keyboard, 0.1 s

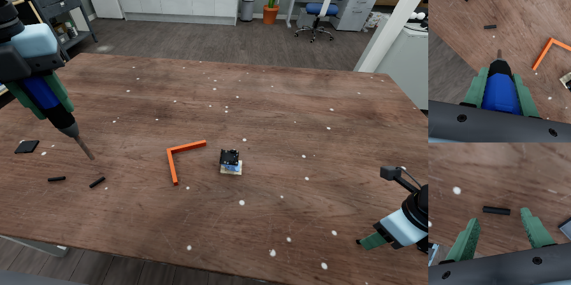R 365 457 128, 0 100 0, 92 0 39, 60. L -285 212 274, 0 100 0, 88 0 47, 33. Base. Head 8 48. Camera 1259, 0 74 67, 100 0 0

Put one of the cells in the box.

R> e5 L> x33
